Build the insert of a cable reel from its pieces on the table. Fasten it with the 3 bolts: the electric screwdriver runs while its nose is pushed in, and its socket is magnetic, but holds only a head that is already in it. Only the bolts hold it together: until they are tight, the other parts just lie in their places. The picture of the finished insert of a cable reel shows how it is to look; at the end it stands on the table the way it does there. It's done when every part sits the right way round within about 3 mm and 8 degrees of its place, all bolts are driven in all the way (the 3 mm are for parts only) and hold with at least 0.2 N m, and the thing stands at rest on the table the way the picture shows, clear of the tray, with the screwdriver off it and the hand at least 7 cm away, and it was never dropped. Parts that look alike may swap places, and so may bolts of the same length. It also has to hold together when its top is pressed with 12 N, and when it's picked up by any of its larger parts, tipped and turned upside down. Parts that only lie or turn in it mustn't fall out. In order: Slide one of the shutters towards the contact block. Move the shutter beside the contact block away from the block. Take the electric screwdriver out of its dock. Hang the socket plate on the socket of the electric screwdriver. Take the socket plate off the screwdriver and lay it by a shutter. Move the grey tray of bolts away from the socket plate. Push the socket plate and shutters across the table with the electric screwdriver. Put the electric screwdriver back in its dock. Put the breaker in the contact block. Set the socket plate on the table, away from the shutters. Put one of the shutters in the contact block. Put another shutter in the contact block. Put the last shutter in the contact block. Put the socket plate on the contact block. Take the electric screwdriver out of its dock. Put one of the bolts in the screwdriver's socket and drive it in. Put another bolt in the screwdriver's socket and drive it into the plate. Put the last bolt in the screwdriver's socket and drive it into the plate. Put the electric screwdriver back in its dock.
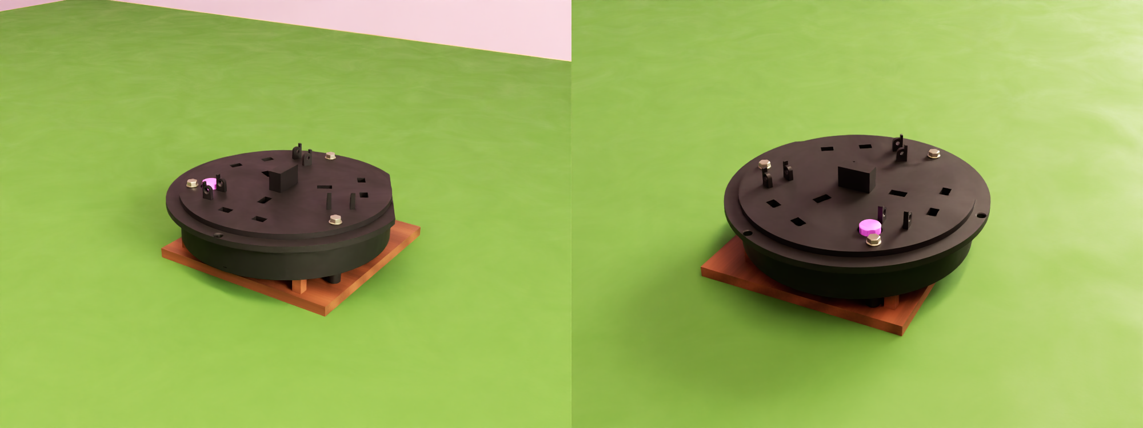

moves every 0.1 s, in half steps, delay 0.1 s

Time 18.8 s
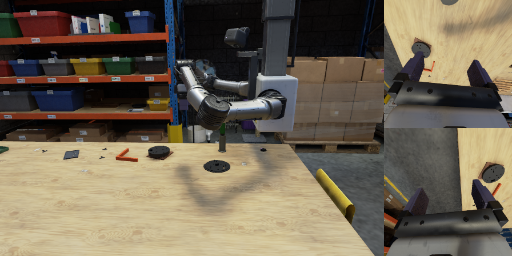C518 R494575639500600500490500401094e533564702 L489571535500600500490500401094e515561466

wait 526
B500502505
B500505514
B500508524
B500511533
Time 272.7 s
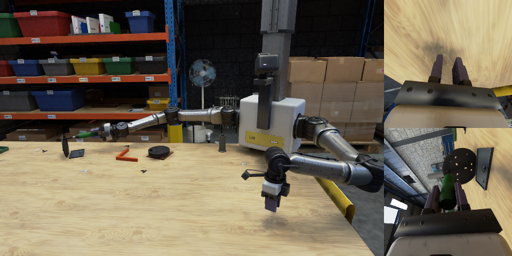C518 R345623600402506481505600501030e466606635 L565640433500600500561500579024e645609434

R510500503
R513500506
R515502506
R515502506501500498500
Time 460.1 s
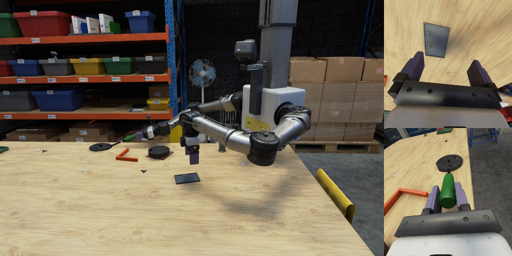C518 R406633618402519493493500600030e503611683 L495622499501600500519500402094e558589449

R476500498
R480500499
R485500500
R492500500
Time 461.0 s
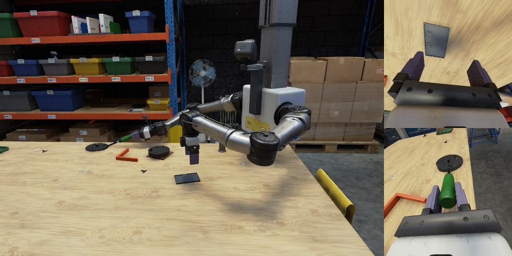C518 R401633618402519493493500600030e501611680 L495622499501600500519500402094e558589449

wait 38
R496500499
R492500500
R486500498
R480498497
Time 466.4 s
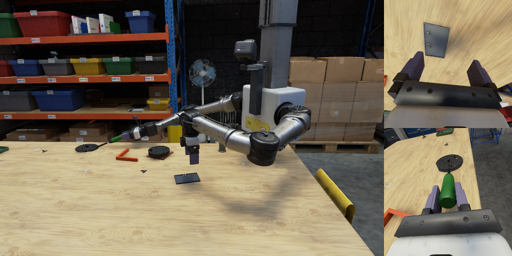C518 R385633616402519493493500600030e494612668 L495622499501600500519500402094e558589449

R488500497
R494500498
hold
hold
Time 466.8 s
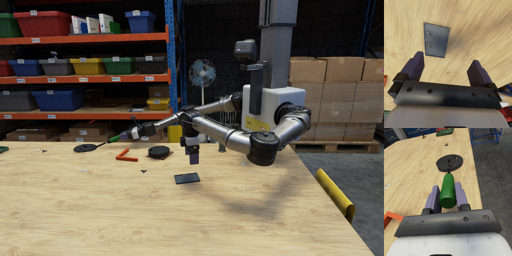C518 R383633615402519493493500600030e493612667 L495622499501600500519500402094e558589449

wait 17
R498500499
R494498498
R490498499
R484498498
R482500497
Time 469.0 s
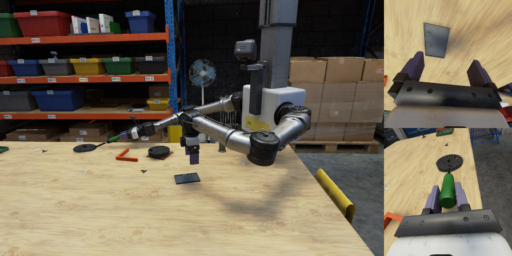C518 R382633615402519493493500600030e493612665 L495622499501600500519500402094e558589449

R478500496
R476500496
R476498496
R476498496
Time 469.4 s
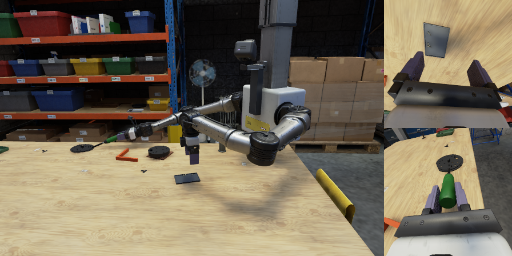C518 R378633615402519493493500600030e491612660 L495622499501600500519500402094e558589449

R476500496
R476500498
R476498496
R476498496
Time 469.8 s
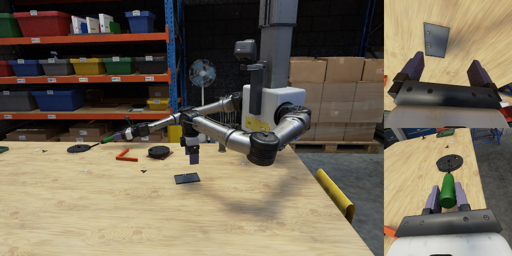C518 R373633614402519493493500600030e489611655 L495622499501600500519500402094e558589449

R476500496
R478500498
R480498499
R484498500
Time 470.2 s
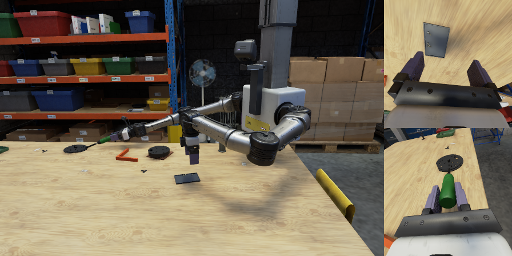C518 R368633613402519493493500600030e487611648 L495622499501600500519500402094e558589449

R488500499
R492500498
hold
R498500499
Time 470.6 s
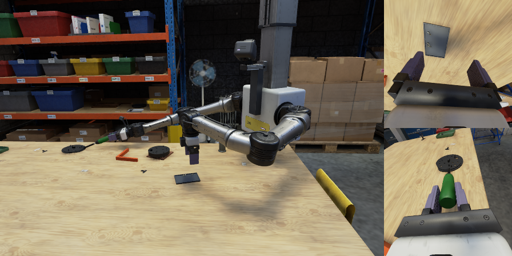C518 R366633613402519493493500600030e486611646 L495622499501600500519500402094e558589449

hold
hold
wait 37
R500498500
R500496500
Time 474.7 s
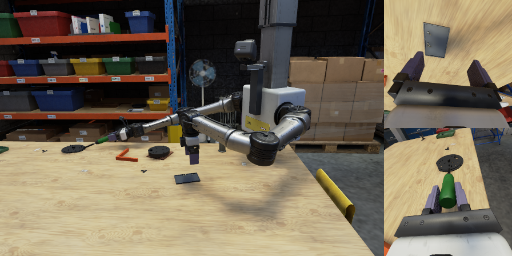C518 R366633613402519493493500600030e486611646 L495622499501600500519500402094e558589449

R500494500
R500492500
R500488500
R504484501
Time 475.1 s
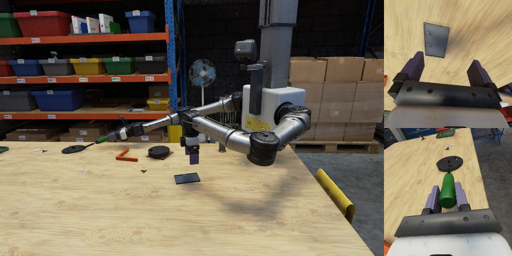C518 R366632613402520493493500600030e486610646 L495622499501600500519500402094e558589449

R508478500
R512474501
R516470502
R516470502
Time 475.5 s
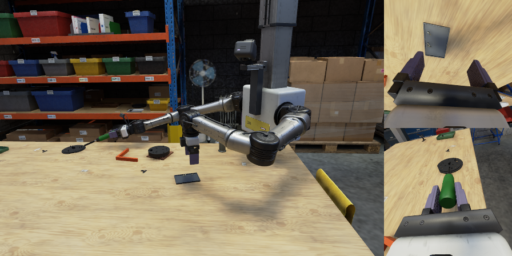C518 R369627613402520493493500600030e487607652 L495622499501600500519500402094e558589449

R514472502
R510476501
R508482500
R504490499
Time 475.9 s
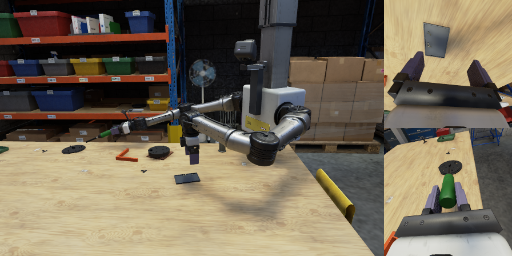C518 R371622613402520493493500600030e487605656 L495622499501600500519500402094e558589449

hold
hold
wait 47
R508496502
R518494503
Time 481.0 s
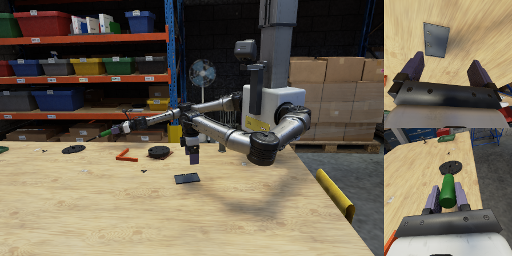C518 R372622613402520493493500600030e488605657 L495622499501600500519500402094e558589449

R531492502
R541488503
R555484504
R564482507
